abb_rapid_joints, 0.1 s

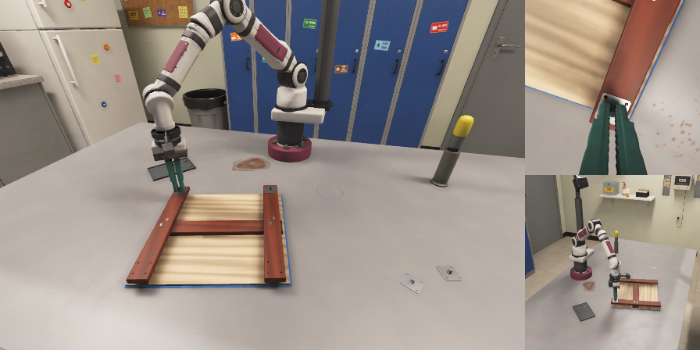R joints 32 47 89 -13 51 103, 390 -241 48, 0 0 -100, 53 -85 0, 6. Camera 867 158 434, -81 -26 -52, -29 96 -2
MoveAbsJ [31.8,47.3,88.7,-13.3,50.9,102.8], vmax, fine, tool0;
g_MoveTo 5.5;

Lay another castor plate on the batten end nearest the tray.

MoveAbsJ [31.7,47.4,88.9,-13.2,50.5,103.1], vmax, fine, tool0;
g_MoveTo 20.5;
